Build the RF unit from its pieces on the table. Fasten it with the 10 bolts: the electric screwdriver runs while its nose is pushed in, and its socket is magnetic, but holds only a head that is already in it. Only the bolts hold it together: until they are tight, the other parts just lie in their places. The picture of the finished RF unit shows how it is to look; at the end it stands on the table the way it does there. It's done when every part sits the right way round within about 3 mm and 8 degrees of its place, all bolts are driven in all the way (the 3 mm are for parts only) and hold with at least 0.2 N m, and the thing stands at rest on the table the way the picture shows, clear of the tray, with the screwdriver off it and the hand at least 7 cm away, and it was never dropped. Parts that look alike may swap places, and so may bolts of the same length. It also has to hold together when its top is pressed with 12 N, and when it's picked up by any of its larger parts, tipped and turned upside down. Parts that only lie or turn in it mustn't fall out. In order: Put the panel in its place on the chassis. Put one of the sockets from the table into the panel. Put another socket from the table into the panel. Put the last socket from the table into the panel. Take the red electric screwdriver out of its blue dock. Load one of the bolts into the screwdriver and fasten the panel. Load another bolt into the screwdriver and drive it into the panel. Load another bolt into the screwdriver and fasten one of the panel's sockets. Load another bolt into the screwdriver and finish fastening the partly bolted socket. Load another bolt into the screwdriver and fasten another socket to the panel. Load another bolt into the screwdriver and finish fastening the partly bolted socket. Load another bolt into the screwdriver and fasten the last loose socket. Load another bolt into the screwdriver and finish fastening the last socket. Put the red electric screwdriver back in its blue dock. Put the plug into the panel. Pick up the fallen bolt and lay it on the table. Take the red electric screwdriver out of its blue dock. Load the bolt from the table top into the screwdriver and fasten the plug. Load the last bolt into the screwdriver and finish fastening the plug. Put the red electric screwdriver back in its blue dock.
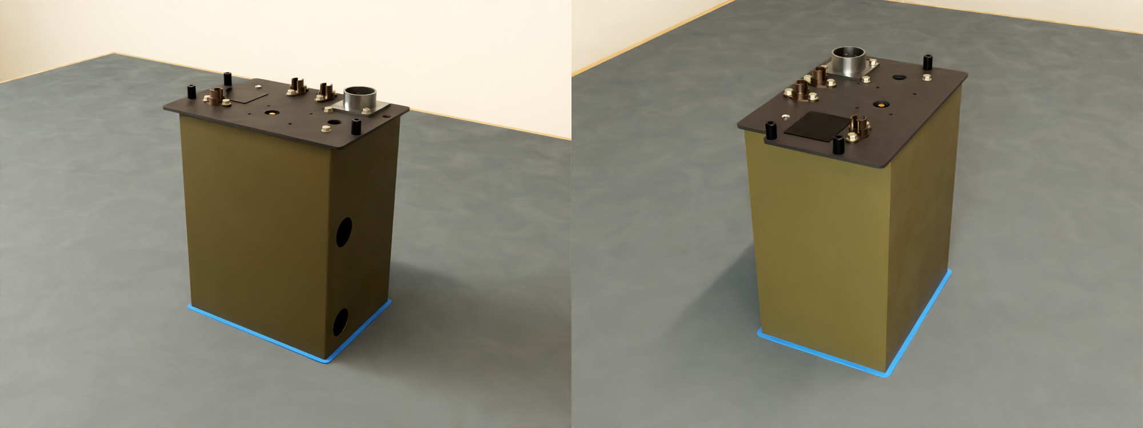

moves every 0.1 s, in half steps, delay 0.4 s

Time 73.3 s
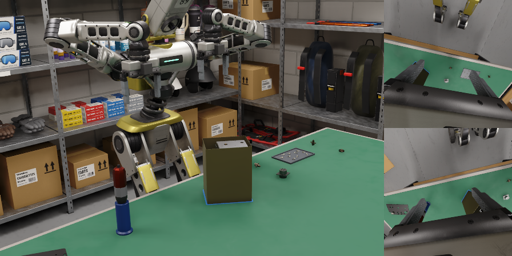C516 R456578617500600500577500563110e388524641 L517573677500600500577500564110e568541723

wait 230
R498500498
R492498497500502500500
R485498496500506500500
R481498496498508500500e485502510
R477498495498508498500
R471498493500510498500e476506515
R467500492500512498500
R465500494500512498500e472510517
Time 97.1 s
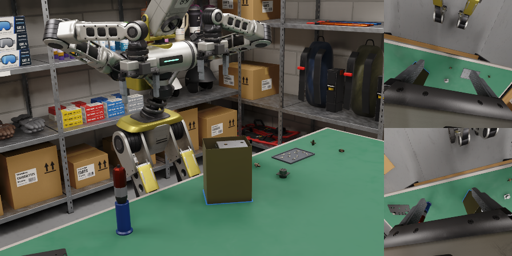C516 R454578617500600500579500562110e386525642 L517573677500600500577500564110e568541723

R463502496502512498500e470512518
R463504496502514496500e468518518
R462508498502514496500e468524516
R464512500504514496500e468528516
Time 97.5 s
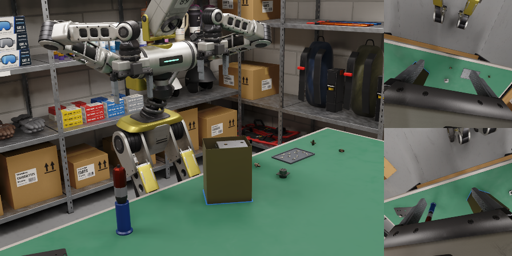C516 R448577615501600499583500556110e381527644 L517573677500600500577500564110e568541723

R468514502504512496500
R472518505506510495500e473536511
R477520509507510493500
R483522510507508493500
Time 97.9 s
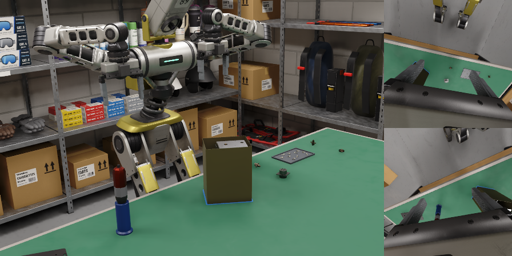C516 R441578615504600499587497548110e374531648 L517573677500600500577500564110e568541723

R489524511507506493500e484542502
R497524512507504495500e488542497
R506524513506500495500e495546493
R512524515506498495500e499546488
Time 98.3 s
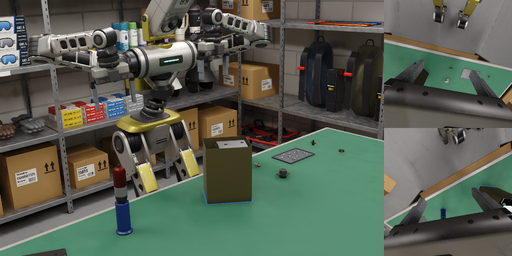C516 R435582615508600503591491540110e368540651 L517573677500600500577500564110e568541723

R516522516506496495500e504544483
R522518516506492495500e510538481
R526518515504490498500
R530514515502490500500
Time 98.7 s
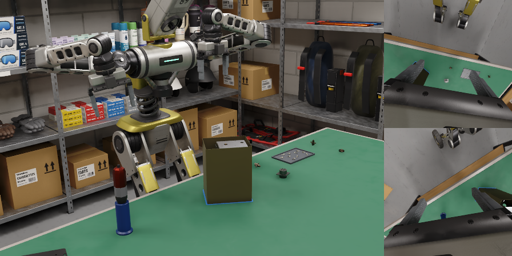C516 R433587618514599508592484536110e365549650 L517573677500600500577500564110e568541723

R530510515500490502500
R530508515500488502500e525520473
R530504515498488502500e525508475
R530502513496488504500e525502475 Le500502500
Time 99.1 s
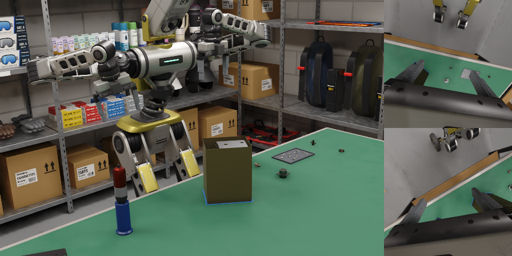C516 R438592622516598512589480540110e367558647 L517573677500600500577500564110e567542723

R525500511494488505500
R525492509493486507500e529494475
R525490509491488507500
R519496508493490507500e524488481
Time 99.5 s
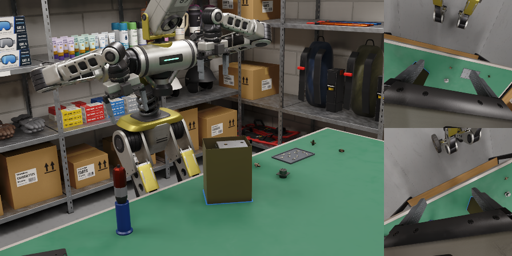C516 R444593625514598513586482548110e372562641 L517573677500600500577500563110e568540723

R515496504493492507500e520486486 Le496508500
R513492505493492505500
R508490503493492505500e517486490
R508492503493494505500
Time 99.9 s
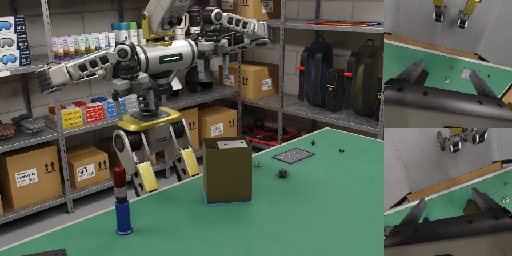C516 R449593627509599510582487555110e378562636 L517573677500600500577500563110e568540723

R506496501494496505500e511486493
R504498500494498505500 Le496508502
R502496500496498502500e506490497
R502498502498498502500 Le496506500
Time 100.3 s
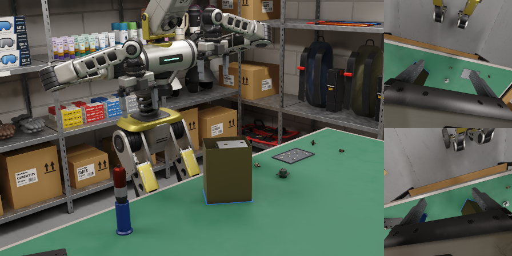C516 R452592628504600505579494561110e382559633 L517573677500600500577500564110e568541723

Re500488502
hold
R500496498
hold
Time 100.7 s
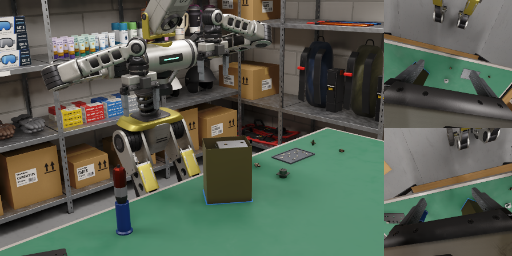C516 R453591628500600500577500563110e384558631 L517573677500600500577500563110e568541723

hold
hold
hold
hold
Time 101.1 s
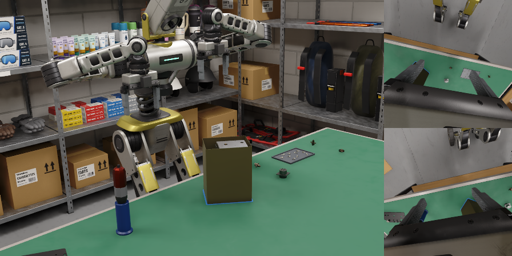C516 R454590628500600500577500564110e385557631 L517573677500600500577500564110e568541723

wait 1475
R498500500 B500500497
R492500501500502500500 L496500496500502500500 B500500489
R482500502500504500500 L489500491500504500500 B500500480
R474500501500506500500 L484500486500506500500 B500500471
R470500501500508500500 L482500484500508500500 B500500462
R470500505500508500500 L480500486500508500500 B500500453
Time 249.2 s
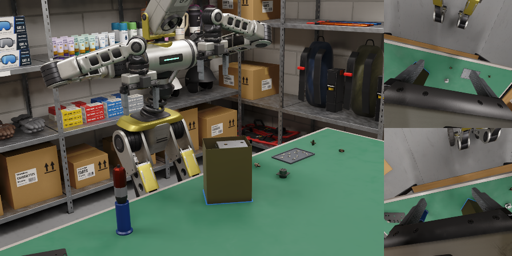C516 R452590628500600500578500563110e384557632 L517573676500600500578500563110e568541722

R471500507500508500500 L481500488500508500500 B500500446
R473500507500508500500 L481500488500508500500 B500500440
R475500507500506500500 L483500490500506500500 B500500434
R479500508500506500500 L483500494500506500500 B500500429
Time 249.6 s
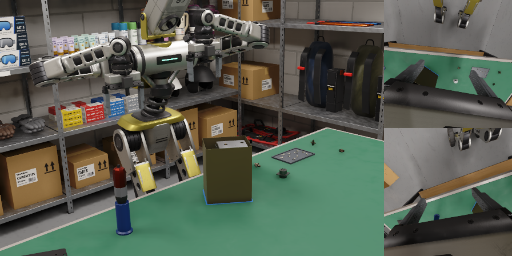C516 R436590630500600500586501551110e371557641 L507573668500600500586500551110e563541711

R481500508500506500500 L485500496498506500500 B500500425
R485500508500504500500 L487500495498504500500 B500500421
R487500508500502500500 L490500497500504500500 B500500419
R491500507500502500500 L492500499 B500500418
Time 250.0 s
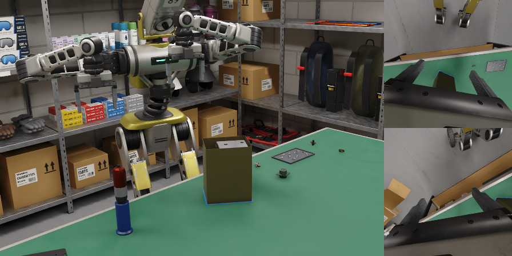C516 R414590637500600500595500532110e351558664 L491573660500600500595500532110e553541690

R494500505 L494500501500502500500 B500500418
B500500419
R500500500 B500500421
R504500498 L504500500 B500500424
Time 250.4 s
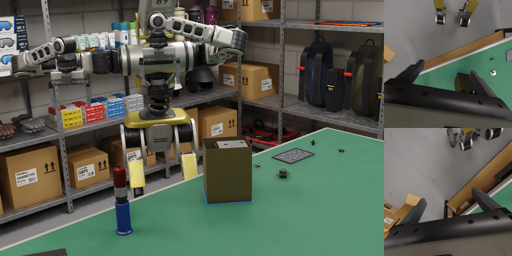C516 R386590655500600500600500503110e335559696 L466573654500600500600500502110e536541669

R505500493 L508500499500498500500 B500500428
R507500489500498500500 L510500497500496500500 B500500433
R508500485500496500500 L512500497500496500500 B500500439
R510500483502494500500 L514500496500494500500 B500500446
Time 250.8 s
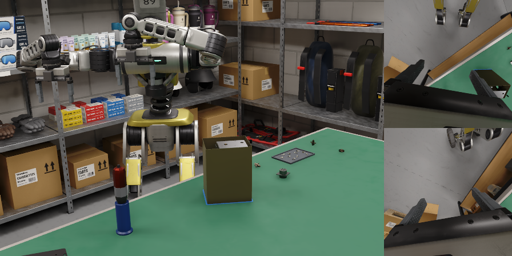C516 R367590676500600500598500478110e328559728 L445573655500600500597500477110e516541652

R510500481502494500500 L518500496500494500500 B500500454
R512500479500494500500 L519500494500494500500 B500500462
R511500475498492500500 L519500492500494500500 B500500470
R511500473500492500500 L521500492500492500500 B500500478
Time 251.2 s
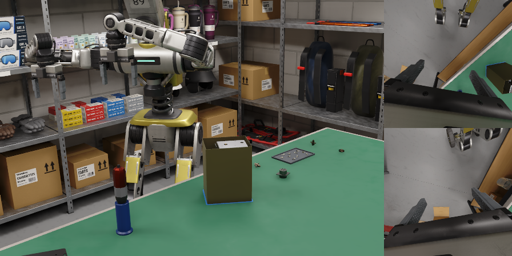C516 R359590691500600500593500463110e328558752 L432573658500600500593500463110e499541642

R511500473500492500500 L521500492500492500500 B500500487
R513500472500492500500 L523500491500492500500 B502500496
R513500472500494500500 L521500492500492500500 B512500500
R510500479500496500500 L515500492 B527500501
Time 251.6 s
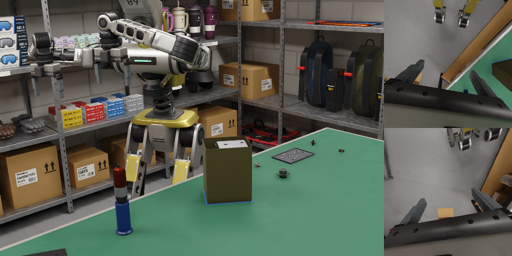C516 R355591698500600500590500456110e329558762 L426573660500600500590500456110e490541637

R502502484500496500500 L505502491502498500500 B542500500
L501502494 B552500500
L502500498500498500500 B557500500
B556500500
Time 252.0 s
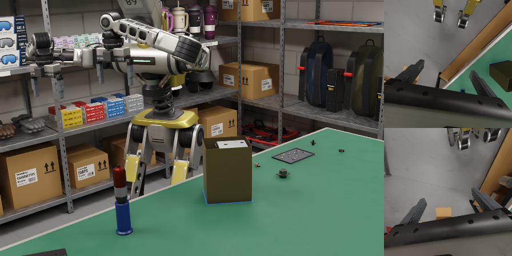C516 R356590691500600500592500460110e328557756 L428573657500600499592500460110e492541634

R500500500 B549500500
B538500500
B523500500
B508500501
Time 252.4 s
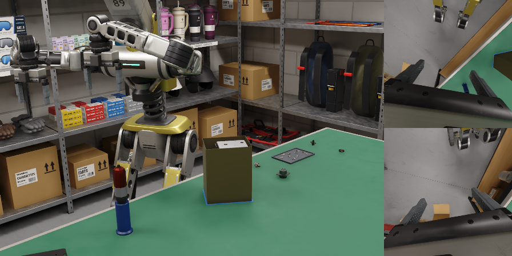C516 R347590669500600500592500461110e320557735 L420573635500600500592500461110e485542614

R504498502 L502498504 B501500506
R507498493500498500500 L508498501500498500500 B501500514
R510500479500494500500 L515502492500494500500 B504500524
R511502473500492500500 L521502490500492500500 B507500533
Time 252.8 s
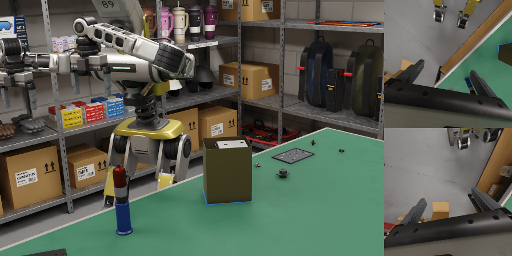C516 R342591655500600500592500461110e313557719 L414573621500600500592500461110e479542598

R515500474500492500500 L523500493500492500500 B509500541
R515500474500492500500 L522500496500492500500 B510501548
R515500476500492500500 L522500496500494500500 B511501555
R518500478500494500500e505490473 L522500498500494500500 B512501562
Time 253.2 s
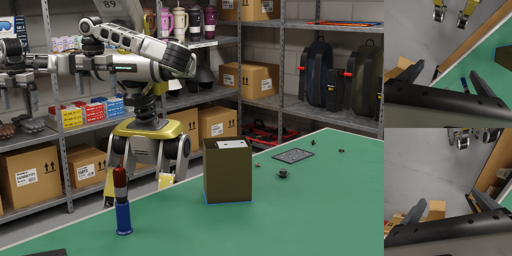C516 R346590647500600500595500469110e312557710 L420573619500600500595500469110e484542599

R516500482500494502500 L518500500500494500500 B513500568
R514500484500494500500 L516502500500494500500 B514501573
R513502486500494500500 L514502500502494500500 B515501576
R515498488 L512498501 B515501579
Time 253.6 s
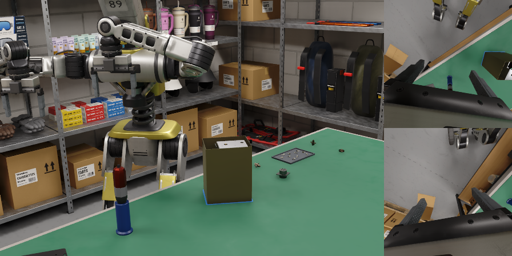C516 R356590627500600500599500486110e312557681 L435573613500600499599500486110e502542602

R511500493500498500500 L510498503500498500500 B515501581
R508500497500498500500 L508500503 B516501582
R506500497 L504500502500498500500 B516501582
B516501581
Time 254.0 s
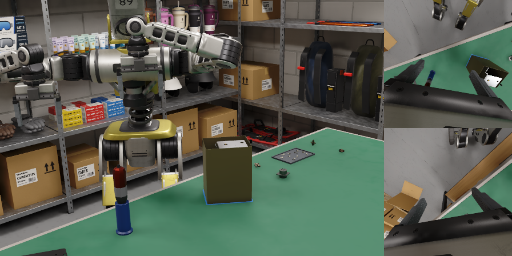C516 R379591598500600500599500515110e321555643 L459573607500600500599500515110e524542612

B515501579
R496498502 L498500500 B514501576
R490500503 L496500496500502500500 B514501571
R486500504498504498500 L493500495500504500500 B513501566
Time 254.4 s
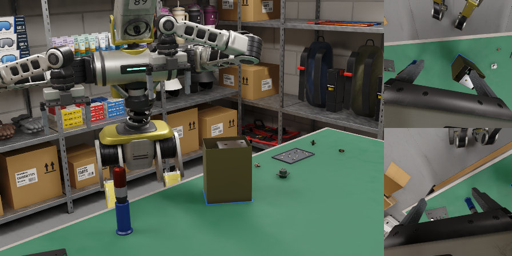C516 R403591581499600500593500537110e339555607 L478573608500600500593500537110e543542629

R484500504 L491500491500504500500 B512501560
R482500504500504500500 L489500491500504500500 B510501554
R478500502500506500500 L487500489500506498500 B509500546
R474500501500508500500 L485500488500506498500 B507500538
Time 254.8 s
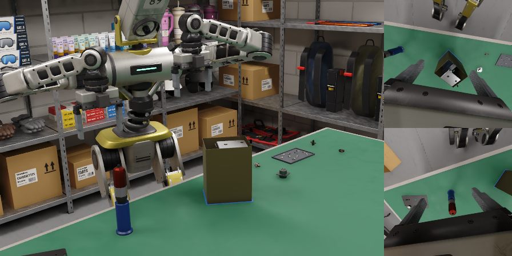C516 R432590568499600500581500559110e361555580 L499573613500600500581500559110e555542647

R472500499500508500500 L484498486500508500500 B506500530
R472500501500506500500 L484500486500508500500 B504500522
R472500501500506500500 L484500484500508500500 B502500512
R468500500500508500500 L482500482500508500500
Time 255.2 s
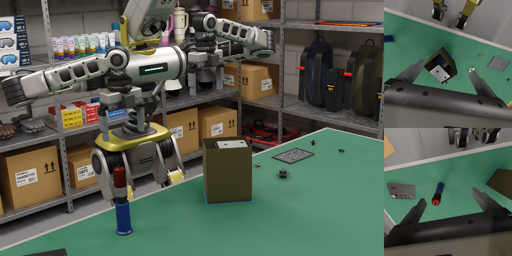C516 R448590564500600499574500568110e377556565 L508573616500600500574500568110e560542660

R470498499500508500500 L484500486500508500500
R478500501500506500500 L489500489
R490500501 L495500494500502500500
R496500500 L498500498
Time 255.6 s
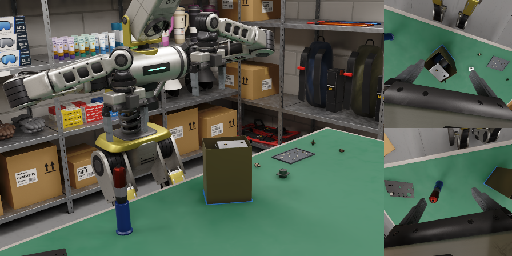C516 R449591563500600500573500568110e380556562 L509573615500600500574500567110e559542662

hold
hold
hold
L500500500
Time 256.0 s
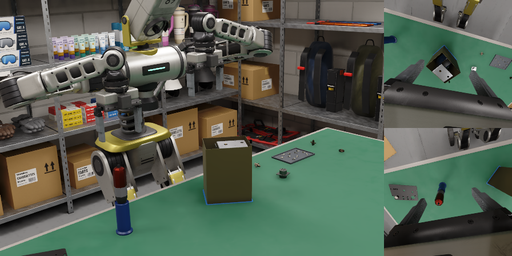C516 R444590563500600499576500565110e375556565 L507573613500600500576500565110e557541659

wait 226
R500502500 L500502500
R500512500e500512500 L500512500
R500526500e500528500 L500526500
R500536500e500538500 L500536500
R500534500e500536500 L500534500
R500524500 L500522500
L500508500
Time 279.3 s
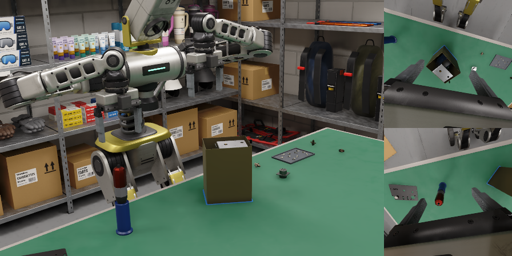C516 R444592563500600499576500565110e375557565 L507574613500600500576500565110e557542659

hold
hold
R500500500
hold
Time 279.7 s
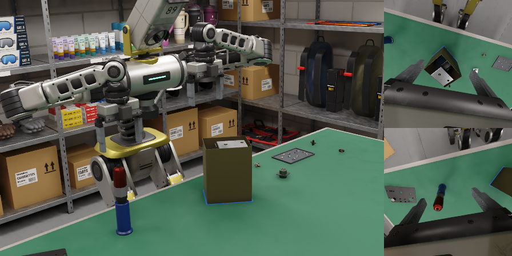C516 R444598563500600500576500565110e375564565 L507581613500600500576500565110e557549659

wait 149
R500500498500502500491
R499502490500506500500
R496506480500514500489
R494510464500524500500
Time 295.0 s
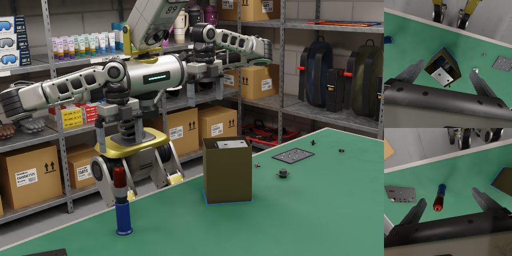C516 R444598563500600500576500565110e375564565 L507581613500600500576500565110e557549659

R492514449500536500490
R490520431498548500500
R486526417498560502489
R484528411498568502500
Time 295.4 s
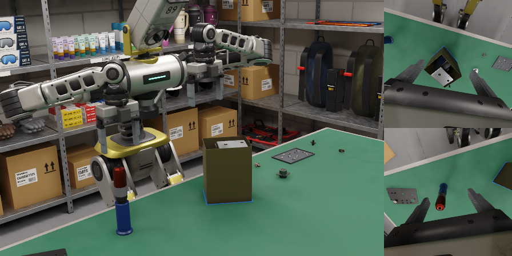C516 R444599560500600500580500559092e375564565 L507581613500600500576500565110e557549659

R480530410498572500489
R470532413498574500500
R460534418496578500489
R453536421496580500500
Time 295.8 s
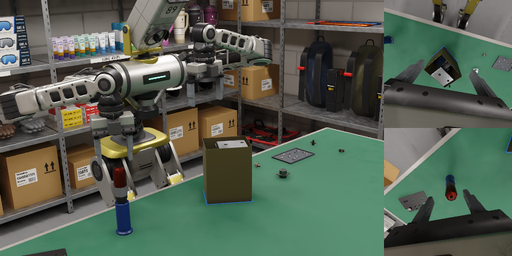C516 R441604544499600500597501524071e374565565 L507581613500600500576500565110e557549659

R447538424496582500489
R441538426496584500500
R437538429496586500500
R436538431496586500500
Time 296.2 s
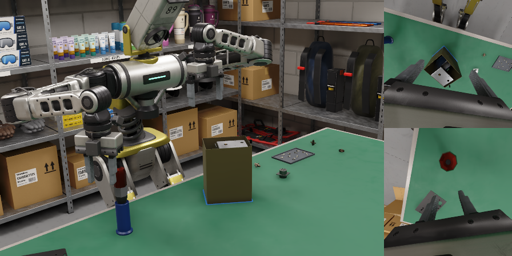C516 R434611526498600499595502468049e375567565 L507581613500600500576500565110e557549659

R436538435496584500500
R431536439494584501500
R423532446494584501503
R418532455494582501500
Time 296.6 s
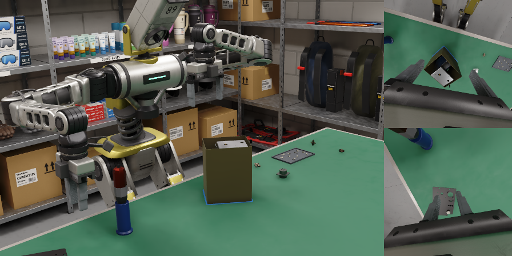C516 R421619510497600499558501418038e375569565 L507581613500600500576500565110e557549659

R417534463494580501495
R420532473496572500500
R429530482496562500500
R446530488496548500500
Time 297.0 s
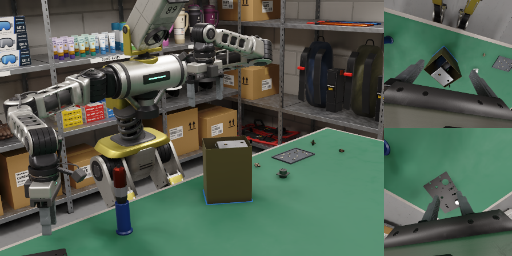C516 R405627498495600498498498400041e377571564 L507581613500600500576500565110e557549659

R459528493496534500500
R475524495498520500500
R488520497498510500500
R498516498
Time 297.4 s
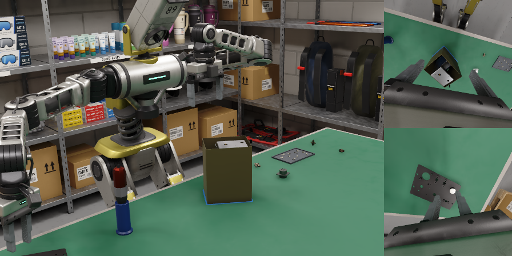C516 R389634492494600498450496414036e377573564 L507581613500600500576500565110e557549659

R500510500
R500506500
hold
R500500500
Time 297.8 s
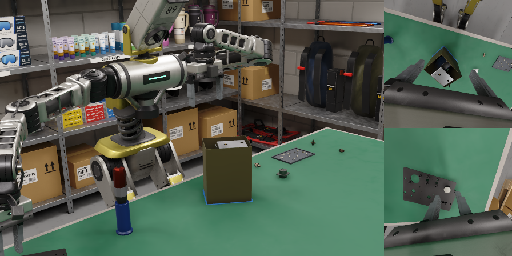C516 R385639492494600498438495421036e377574564 L507581613500600500576500565110e557549659

hold
hold
hold
hold
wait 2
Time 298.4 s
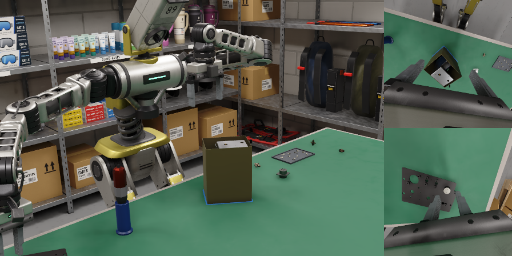C516 R384640491494600497439494421036e377575564 L507581613500600500576500565110e557549659

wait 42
R500502500
R500510500
R500518502
R500528502
R498532502
R498532502
R498526502
R498522502
